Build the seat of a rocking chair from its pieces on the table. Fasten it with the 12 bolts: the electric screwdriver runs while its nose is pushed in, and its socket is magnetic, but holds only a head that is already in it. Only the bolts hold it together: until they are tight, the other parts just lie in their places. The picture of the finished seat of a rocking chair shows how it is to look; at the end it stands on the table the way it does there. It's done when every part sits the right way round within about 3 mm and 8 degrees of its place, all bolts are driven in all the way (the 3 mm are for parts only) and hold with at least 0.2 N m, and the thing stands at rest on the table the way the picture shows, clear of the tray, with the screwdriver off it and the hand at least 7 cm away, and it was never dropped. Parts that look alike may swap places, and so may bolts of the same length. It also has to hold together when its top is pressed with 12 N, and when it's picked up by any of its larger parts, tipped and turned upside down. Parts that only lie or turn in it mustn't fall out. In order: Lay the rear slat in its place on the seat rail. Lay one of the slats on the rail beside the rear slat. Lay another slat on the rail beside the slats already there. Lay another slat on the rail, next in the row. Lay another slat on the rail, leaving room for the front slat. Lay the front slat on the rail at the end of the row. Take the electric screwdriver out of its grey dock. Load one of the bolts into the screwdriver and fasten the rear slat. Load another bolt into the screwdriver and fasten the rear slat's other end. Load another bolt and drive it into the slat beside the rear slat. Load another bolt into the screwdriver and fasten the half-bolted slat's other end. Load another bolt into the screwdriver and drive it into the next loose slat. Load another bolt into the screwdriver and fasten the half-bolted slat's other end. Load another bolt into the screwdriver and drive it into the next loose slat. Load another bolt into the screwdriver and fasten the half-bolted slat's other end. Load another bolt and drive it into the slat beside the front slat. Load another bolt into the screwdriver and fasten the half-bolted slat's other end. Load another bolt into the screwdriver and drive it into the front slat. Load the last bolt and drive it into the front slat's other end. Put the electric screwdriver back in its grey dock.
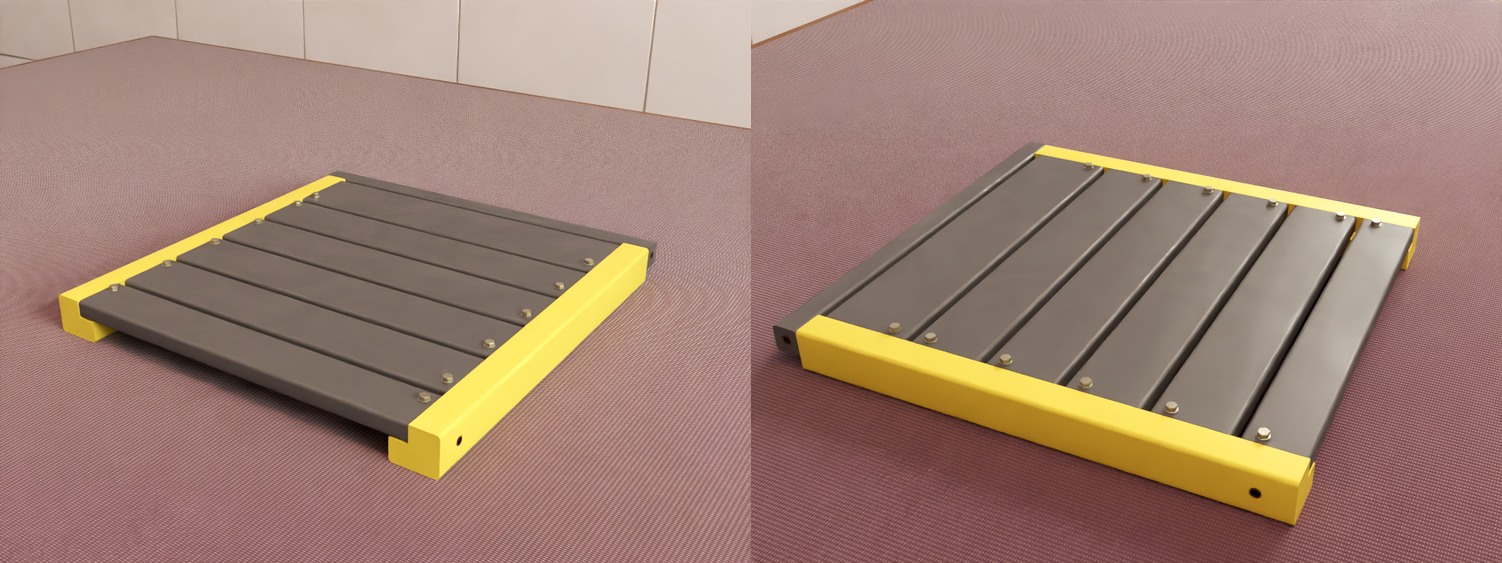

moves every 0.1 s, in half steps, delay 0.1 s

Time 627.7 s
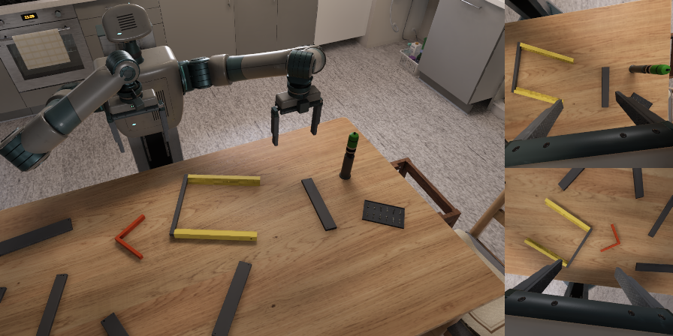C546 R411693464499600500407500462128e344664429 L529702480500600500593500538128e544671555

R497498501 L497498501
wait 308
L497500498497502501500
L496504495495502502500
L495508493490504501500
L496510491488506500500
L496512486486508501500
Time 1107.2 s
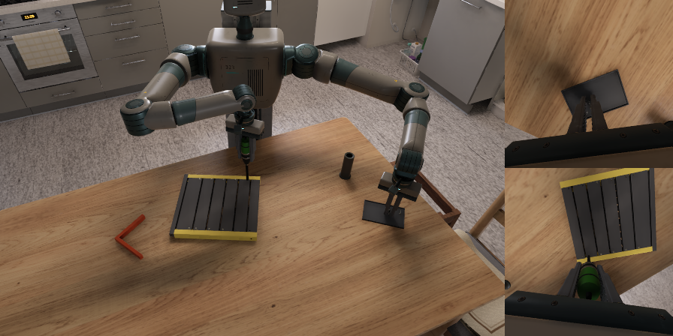C546 R488743499500600501407500537037e404681485 L619777460500600500413500549010e642705542

hold
hold
hold
hold
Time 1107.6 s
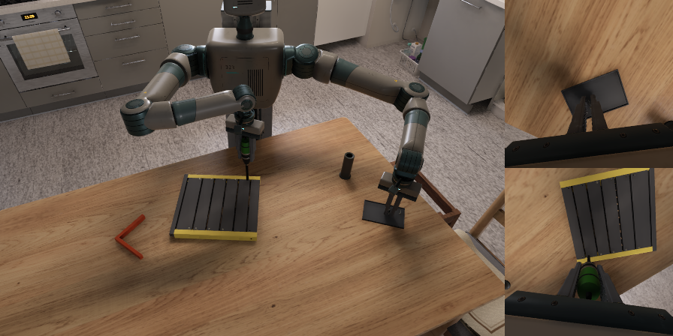C546 R488743499500600501407500537037e404681485 L619777460500600500413500549010e642705542

R498506502
hold
hold
hold
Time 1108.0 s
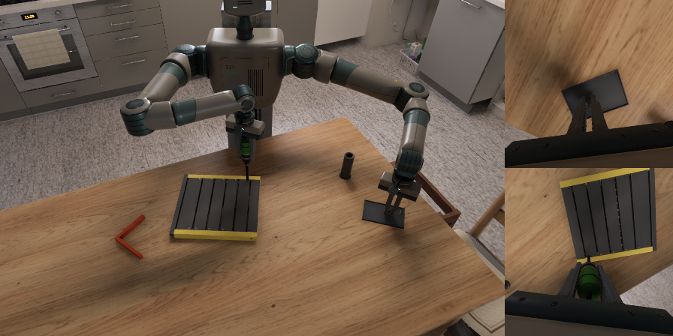C546 R488743499500600501407500537037e404682485 L619777460500600500413500549010e642705542

hold
R498506504
hold
hold
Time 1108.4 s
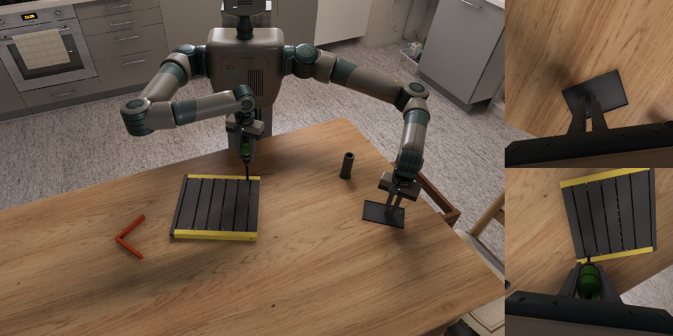C546 R488743499500600500407500537037e404682485 L619777460500600500413500549010e642705542

R498506502
hold
hold
hold
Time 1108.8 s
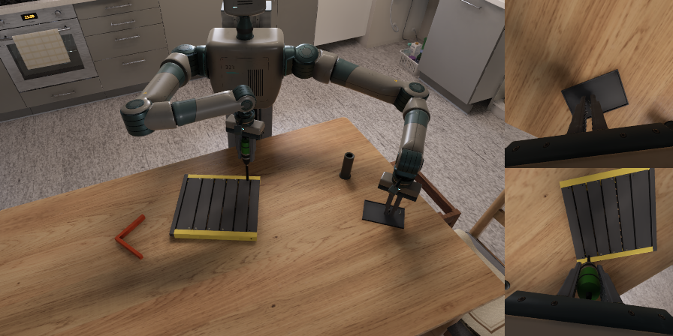C546 R488743499500600500407500537037e404682485 L619777460500600500413500549010e642705542

hold
R498506502
hold
hold
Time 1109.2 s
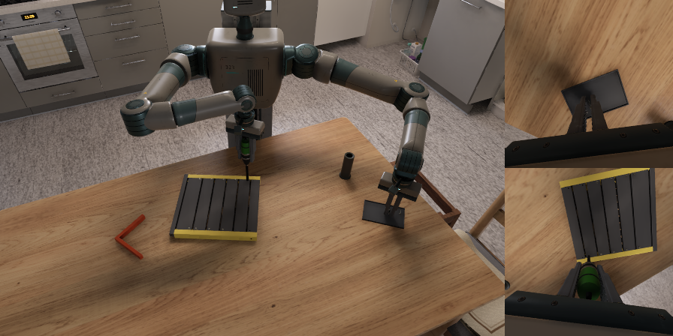C546 R488743499500600500407500537037e404682485 L619777460500600500413500549010e642705542

hold
hold
R498506502
hold
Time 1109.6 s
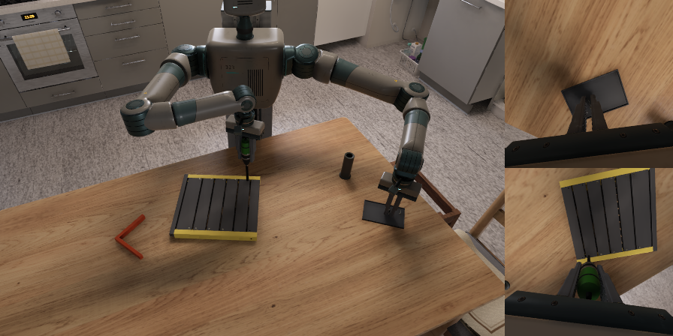C546 R488743499500600500407500537037e404682485 L619777460500600500413500549010e642705542

hold
hold
R498506502
hold
